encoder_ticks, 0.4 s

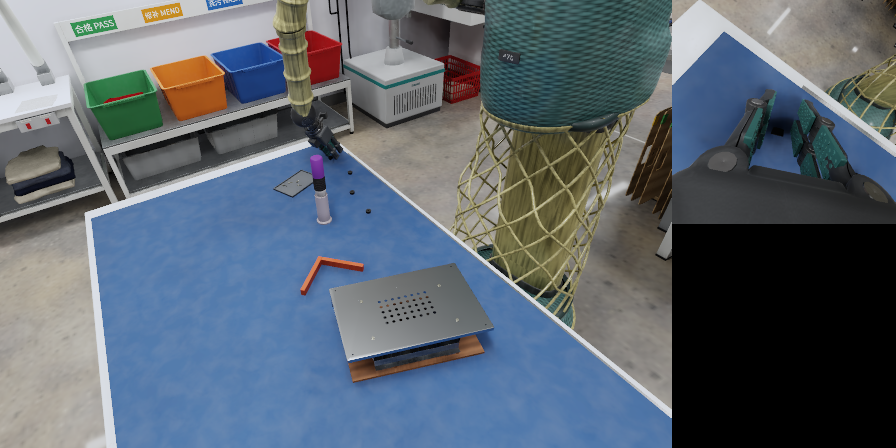R joints 108 19 -25 109 -8 -24 -34, 384 -577 33, -52 -11 -85, -21 98 0, 32. Torso joints 777. Base. Camera 1188 669 831, -42 -67 -61, -80 59 -9
3280,2267,1765,3289,1960,1777,1661,32,777,0,0,2048

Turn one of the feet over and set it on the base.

3354,2378,1769,3361,1935,1961,1607,32,777,0,0,2048
